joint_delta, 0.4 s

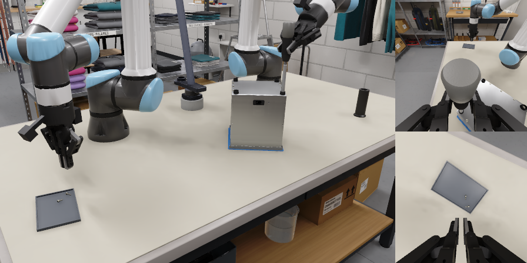R joints -55 -2 128 126 90 -166, 402 -668 119, -1 1 -100, -93 -36 1, 8. L joints 12 4 106 128 37 -69, 515 -12 340, 0 -82 -57, -100 0 -1, 29. Camera 1220 -866 521, -74 54 -39, 59 81 0

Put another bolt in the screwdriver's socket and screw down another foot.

R475567531598499523501 L501498494491500501490
